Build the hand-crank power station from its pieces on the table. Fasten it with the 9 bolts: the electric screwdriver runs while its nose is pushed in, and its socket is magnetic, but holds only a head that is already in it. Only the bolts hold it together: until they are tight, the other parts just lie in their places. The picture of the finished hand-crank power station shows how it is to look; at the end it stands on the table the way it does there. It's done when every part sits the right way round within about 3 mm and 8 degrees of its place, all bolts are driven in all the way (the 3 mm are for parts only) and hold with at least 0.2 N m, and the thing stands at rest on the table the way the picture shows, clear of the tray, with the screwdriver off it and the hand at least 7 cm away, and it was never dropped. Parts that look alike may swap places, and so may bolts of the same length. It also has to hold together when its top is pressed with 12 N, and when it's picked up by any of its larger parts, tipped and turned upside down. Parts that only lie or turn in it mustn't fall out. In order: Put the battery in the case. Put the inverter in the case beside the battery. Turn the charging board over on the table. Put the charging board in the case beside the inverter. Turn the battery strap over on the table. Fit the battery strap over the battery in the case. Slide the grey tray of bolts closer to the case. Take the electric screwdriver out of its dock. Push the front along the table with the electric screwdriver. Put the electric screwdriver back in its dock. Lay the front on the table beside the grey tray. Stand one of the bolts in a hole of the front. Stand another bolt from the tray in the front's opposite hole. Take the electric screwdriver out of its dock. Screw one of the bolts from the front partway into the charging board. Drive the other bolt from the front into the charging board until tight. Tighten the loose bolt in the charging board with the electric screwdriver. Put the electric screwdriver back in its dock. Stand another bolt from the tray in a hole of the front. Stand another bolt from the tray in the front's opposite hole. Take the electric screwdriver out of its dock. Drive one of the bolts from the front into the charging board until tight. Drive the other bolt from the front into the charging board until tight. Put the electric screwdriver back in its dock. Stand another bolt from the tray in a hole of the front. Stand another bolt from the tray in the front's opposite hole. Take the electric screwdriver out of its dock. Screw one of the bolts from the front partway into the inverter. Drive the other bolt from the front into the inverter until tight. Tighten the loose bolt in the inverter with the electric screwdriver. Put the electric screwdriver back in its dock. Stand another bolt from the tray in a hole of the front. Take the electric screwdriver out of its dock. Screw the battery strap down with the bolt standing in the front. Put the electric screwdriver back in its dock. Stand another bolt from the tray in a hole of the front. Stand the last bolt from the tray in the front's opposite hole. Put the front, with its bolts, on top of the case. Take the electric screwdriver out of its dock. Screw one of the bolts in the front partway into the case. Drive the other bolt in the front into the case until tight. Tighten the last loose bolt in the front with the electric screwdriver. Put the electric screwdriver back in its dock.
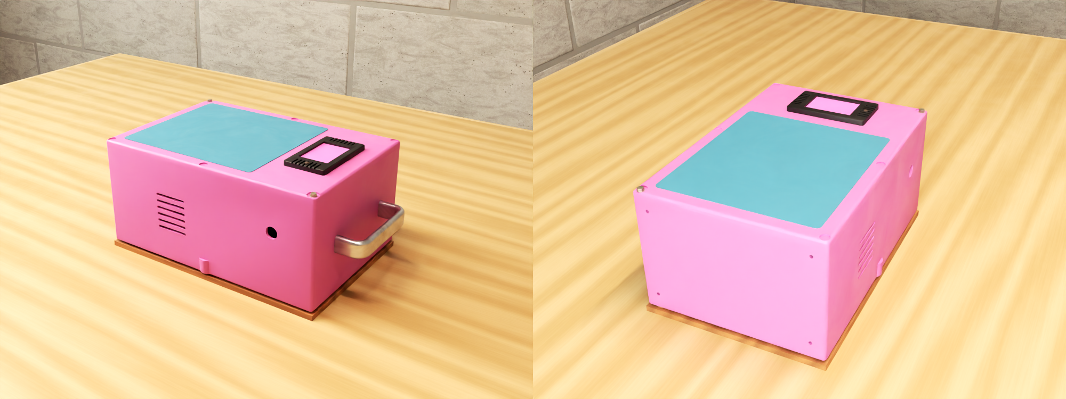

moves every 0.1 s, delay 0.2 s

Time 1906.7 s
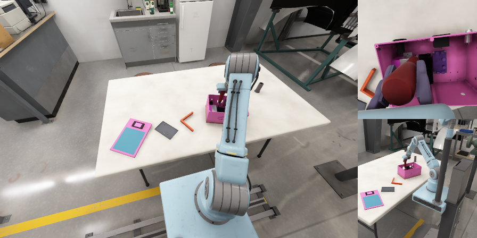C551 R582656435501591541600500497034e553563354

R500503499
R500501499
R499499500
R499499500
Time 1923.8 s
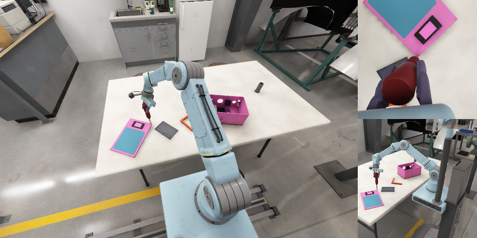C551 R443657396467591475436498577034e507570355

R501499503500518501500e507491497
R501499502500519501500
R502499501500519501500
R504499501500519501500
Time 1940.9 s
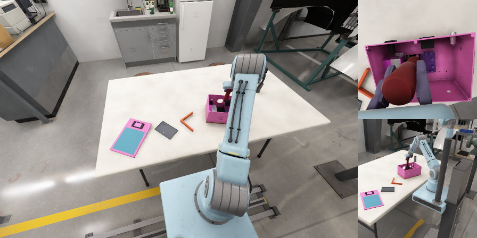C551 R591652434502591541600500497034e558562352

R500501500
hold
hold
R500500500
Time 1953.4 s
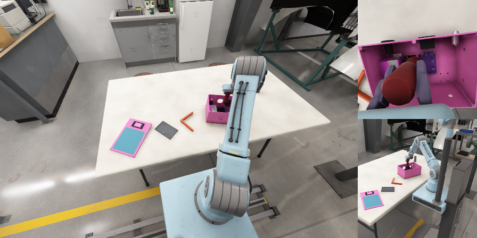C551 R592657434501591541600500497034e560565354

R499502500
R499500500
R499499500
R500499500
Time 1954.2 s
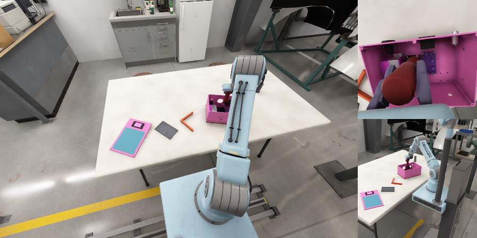C551 R592656434501591541600500497034e559564353

R500494500
R500493500
R500495500
R500495500
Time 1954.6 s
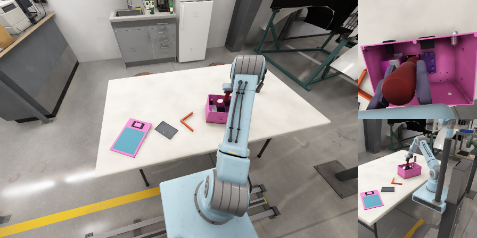C551 R592655434502591541600500497034e559564353

R500496500
hold
hold
hold
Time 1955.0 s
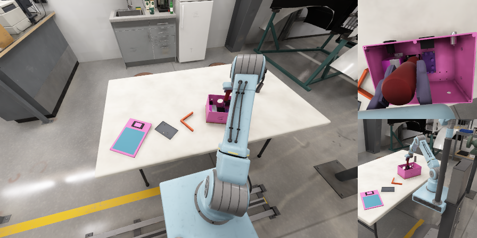C551 R592654434502591541600500497034e558563353

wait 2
R499498502
R498497504
R494497504
R488498503
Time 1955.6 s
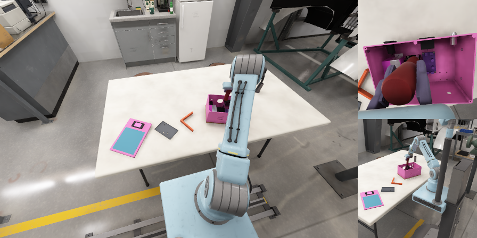C551 R591653435502591541600500497034e558564353

R485498502
R485498501e494496499
R486497500
R488497499500500501500
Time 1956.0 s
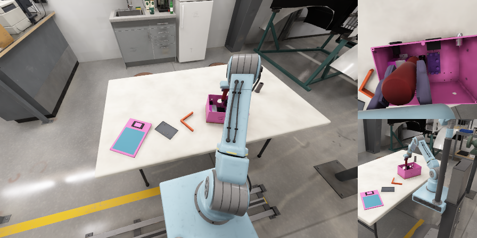C551 R586653436502591541600500497034e555563354

R491500497
R496502496
R498502497
R500500498
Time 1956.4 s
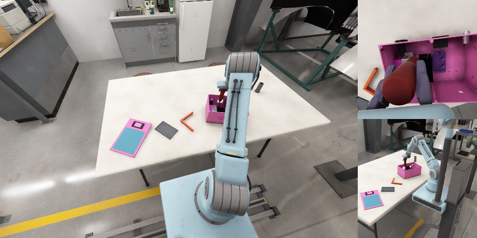C551 R582653436501591541600500497034e553561353

R500499499
hold
hold
hold
hold
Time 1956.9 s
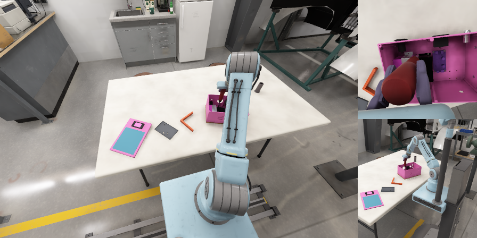C551 R582653435501591541600500497034e553561353

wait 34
R500501499
R501503499
R501503500
R500502500
R500502500
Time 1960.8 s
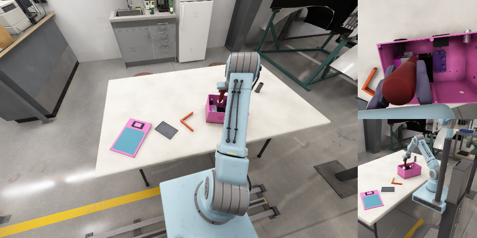C551 R582654435501591541600500497034e553562353

R500502500
hold
R501502499
R501503499
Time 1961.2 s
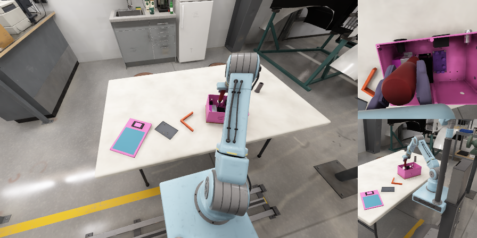C551 R582655435501591541600500497034e553562354

hold
R500503501
hold
R499503501
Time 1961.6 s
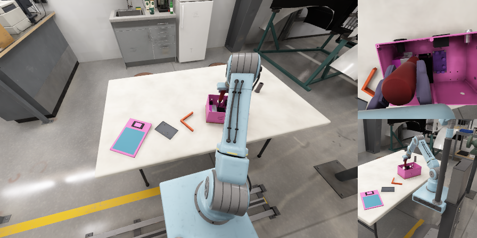C551 R582655436500591541600501497034e554562354

R498503499
R499503499
R501503498
R501505499
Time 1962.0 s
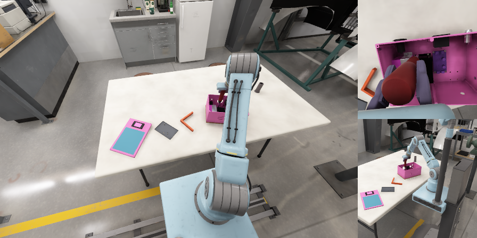C551 R582655435501591541600500497034e554562354

R500506499
R499506500
R499506500
hold
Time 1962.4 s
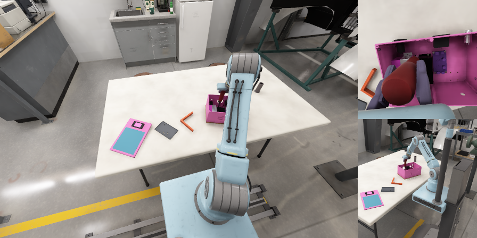C551 R582656435501591541600501497034e554562354

hold
hold
R500505500
hold
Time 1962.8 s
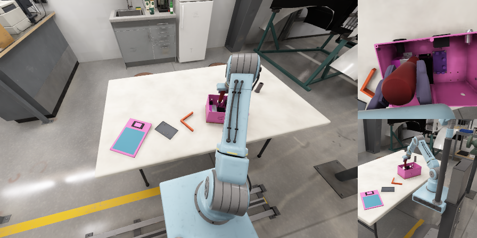C551 R582656435501591541600501497034e554563354

hold
hold
hold
hold
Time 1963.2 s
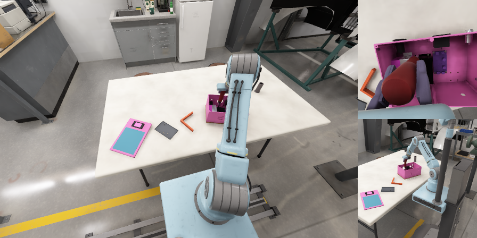C551 R582656435501591541600501497034e554563354

hold
hold
hold
hold
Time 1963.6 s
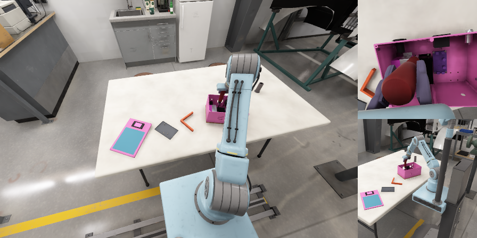C551 R582656435501591541600501497034e554563354

R499505499
hold
R500505500
hold
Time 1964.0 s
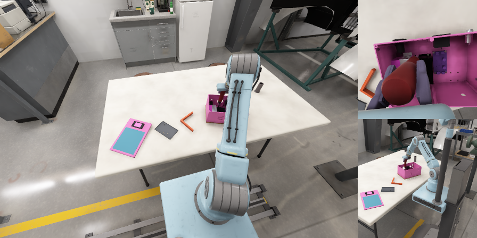C551 R582657435501591542600501497034e554563354

hold
hold
hold
hold
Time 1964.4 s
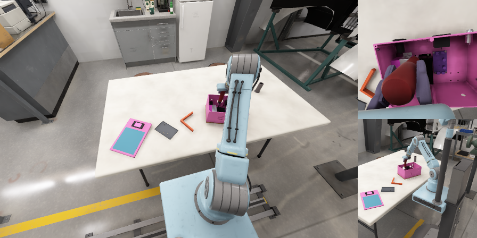C551 R582657435500591541600501497034e555563354

hold
hold
hold
hold
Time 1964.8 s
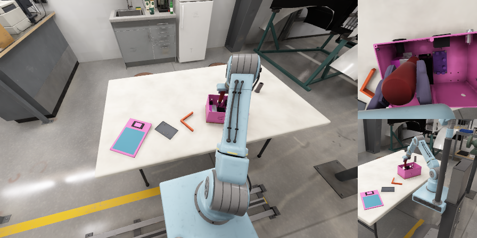C551 R582657435501591541600501497034e555563354

R500505500
hold
hold
hold
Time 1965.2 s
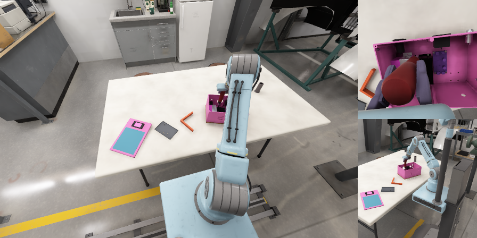C551 R582657435500591541600501497034e555563354

R499505500
hold
hold
hold
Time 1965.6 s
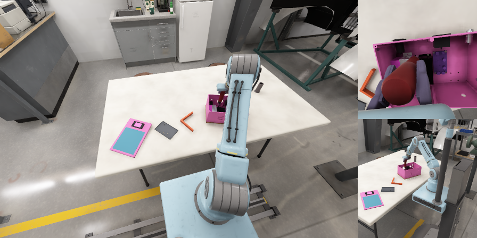C551 R582657435501591541600501497034e554563354

hold
hold
hold
hold
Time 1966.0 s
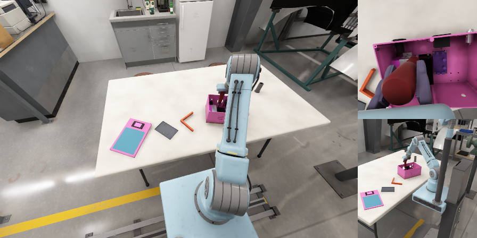C551 R582657435501591541600501497034e554563354

hold
hold
hold
hold
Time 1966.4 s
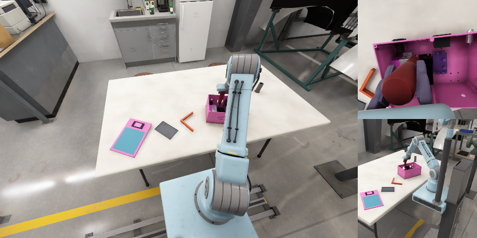C551 R582657435501591541600501497034e555563354

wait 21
R500502500
R500501500
R500501500
hold
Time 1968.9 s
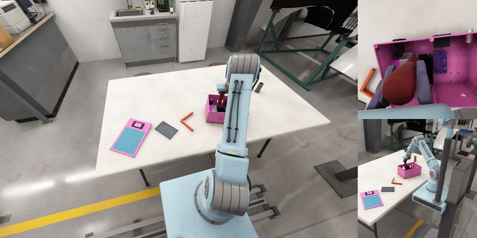C551 R582657435501591541600501497034e554563354

R499503500
R500504500
R500505500
R500505500
hold
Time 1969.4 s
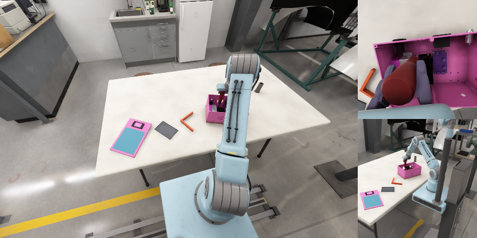C551 R582657435500591541600501498034e555563354

hold
hold
hold
hold
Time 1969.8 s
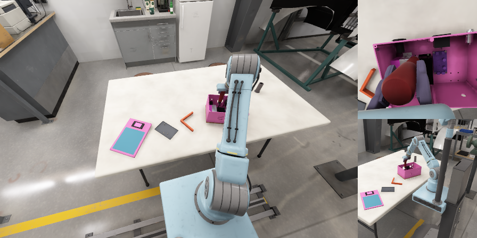C551 R582657435500591541600501497034e554563354

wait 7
R500503500
R500501500
R499499500
R499498500
R499498500
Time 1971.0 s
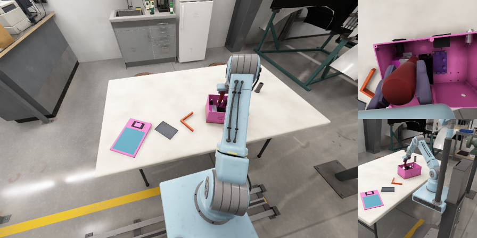C551 R582657435500591541600501497034e554563354

R499498501
R500497500
R500496500
R500494500
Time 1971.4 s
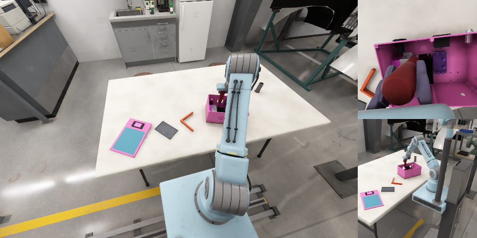C551 R582656435501591541600500497034e553563354

R500494500
R501495499
R501494499
hold
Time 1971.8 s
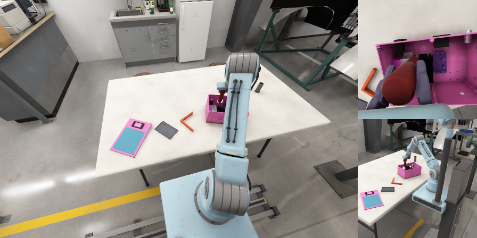C551 R582655436501591541600500497034e553562353

hold
R500499500
hold
hold
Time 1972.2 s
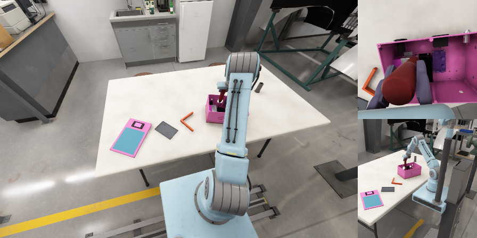C551 R582654435501591541600500497034e553562353

hold
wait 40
R500492499
R500482499
R501473500
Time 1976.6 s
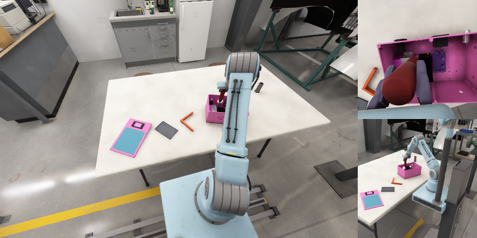C551 R582653435501591541600500497034e553561353

R501471501
R501471501
R500470501
R500470500
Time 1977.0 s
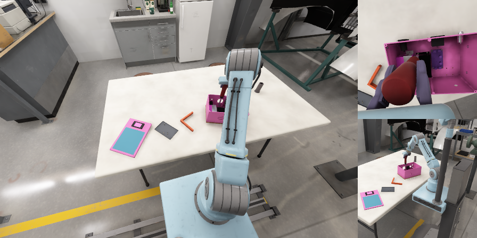C551 R583639436501591541600500497034e551556350

R500471499
R495473503499499500500
R488476509499498500500
R478484519498495500500
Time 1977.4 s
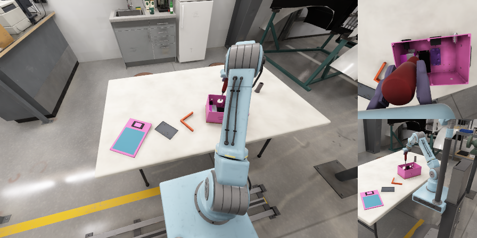C551 R582629436501591540600500498034e548552347

R471491527496493499500
R471496527496493499500
R476497521497494500500
R487497511499496500500
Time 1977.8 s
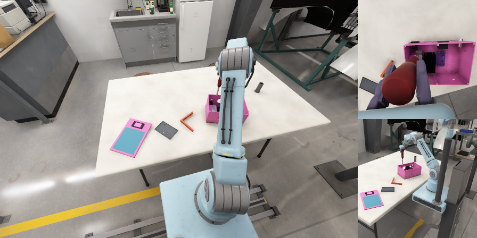C551 R571624446498593536600500506034e544559353

hold
hold
hold
hold
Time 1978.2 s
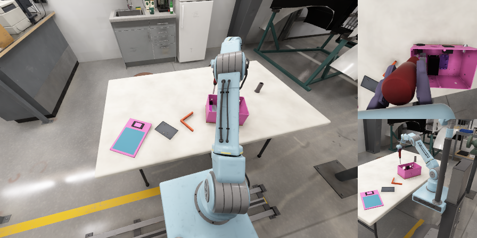C551 R568624449497594535600499510034e544562355

hold
B500496500
B500490500
B500482500
B500474500
B500467500
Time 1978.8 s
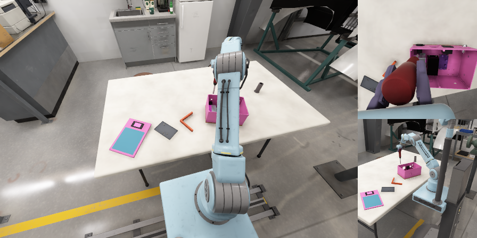C551 R568624449497594535600499510034e545562355

B499460500
R500499500 B499454500
B500449500
B499445500
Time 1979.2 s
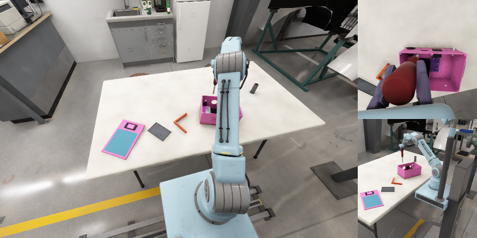C551 R568624449497594535600499510034e546562356

B499441500
B499437499
B499433499
B499431500
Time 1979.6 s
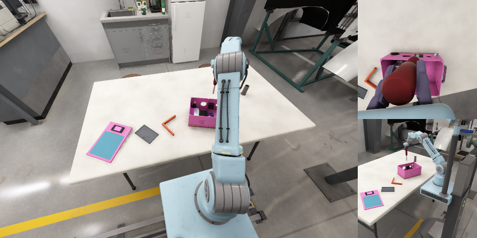C551 R568623449497594535600499510034e547562356

B499431500
B499431500
B499431500
B499431500
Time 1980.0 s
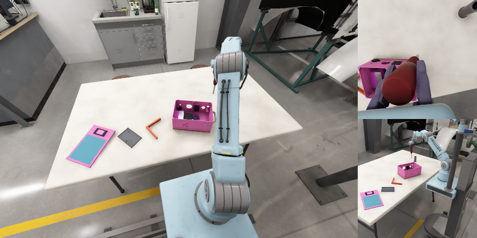C551 R568624449497594535600499510034e547562356

B499434499
B500436500
B500440500
B499445500
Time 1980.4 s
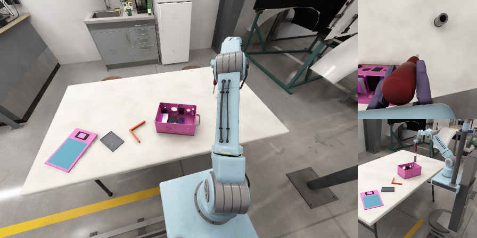C551 R568624449497594535600499510034e547562356

B499450500
B499456500
B500461500
B500468500
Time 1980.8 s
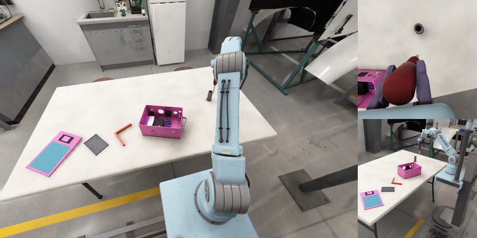C551 R568624449497594535600500510034e546562355

B499475500
B500483499
B500490500
hold
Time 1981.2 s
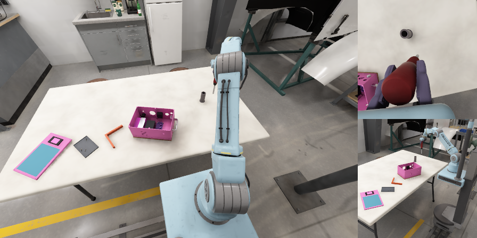C551 R568623449497594535600500510034e543562355

hold
hold
hold
hold
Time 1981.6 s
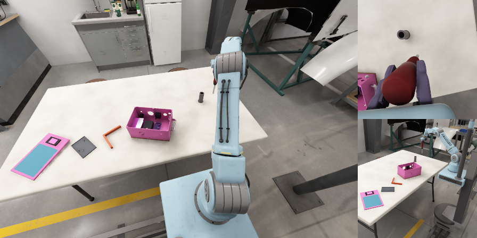C551 R568624449497594535600499510034e544562355

hold
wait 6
R498500501
R492503507501500500500
R486506514503500500500
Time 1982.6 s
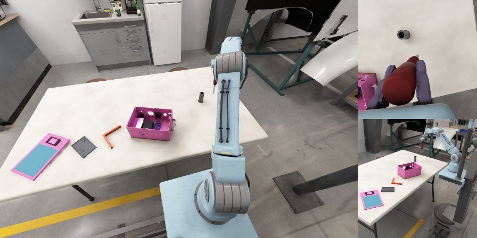C551 R568624449497594535600499510034e543562355

R479510521504500501500
R476512525505500501500
R475513526505500501500
R478512522505499500500
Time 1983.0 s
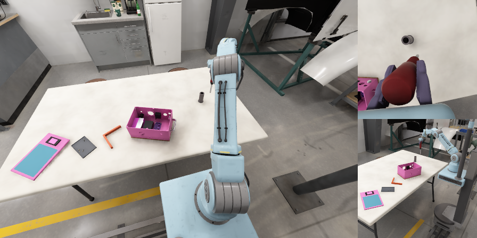C551 R561627456497592539600500510034e540569359

R484512515504500500500
R491510508
R496505503
hold
